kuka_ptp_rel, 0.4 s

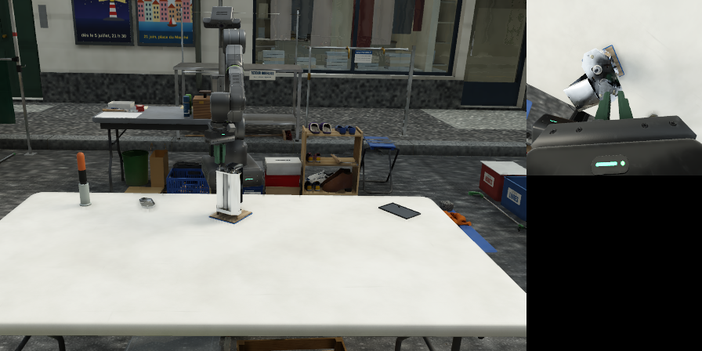R joints 9 27 90 0 62 -34, 497 -136 998, 0 0 -100, 43 -90 0, 13. Torso joints 445. Base. Camera 2268 -432 1518, -92 25 -31, 25 97 2

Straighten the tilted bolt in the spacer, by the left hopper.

PTP_REL {A1 0.08, A2 0.19, A3 0.05, A4 0.11, A5 -0.17, A6 15.27}
